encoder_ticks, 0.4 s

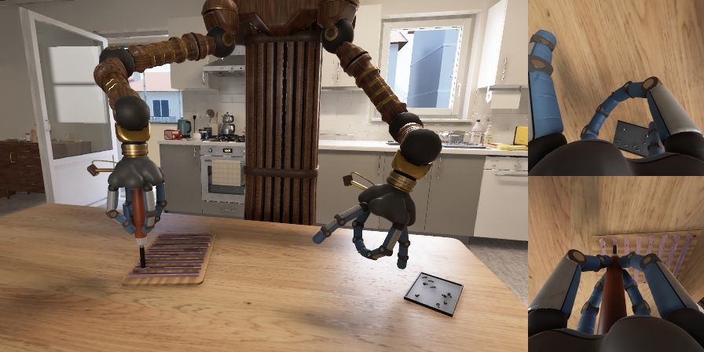R joints 39 74 -110 80 77 -68 -100, 725 -222 129, 0 1 -100, -84 54 1, 22, tips 0 -24 177, 20 -1 178, 1 17 178, -21 2 177. L joints 67 39 -80 84 60 -83 36, 658 327 83, 6 -38 -92, -90 -42 12, 0, tips 0 7 162, 126 0 171, 0 -8 162, -126 0 172. Torso joints 495. Base. Camera 1362 241 408, -96 -21 -20, -22 98 1
2487,2888,796,2960,2924,1275,909,22,0,-24,177,20,-1,178,1,17,178,-21,2,177,2810,2493,1132,2999,2727,1100,2463,0,0,7,162,126,0,171,0,-8,162,-126,0,172,495,0,0,2048

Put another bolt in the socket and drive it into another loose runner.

2482,2872,789,2940,2918,1289,899,7,0,3,160,-21,0,147,0,-23,147,17,0,149,2794,2454,1142,3033,2802,1107,2385,0,0,5,161,126,0,171,0,-4,160,-126,0,172,495,0,0,2048
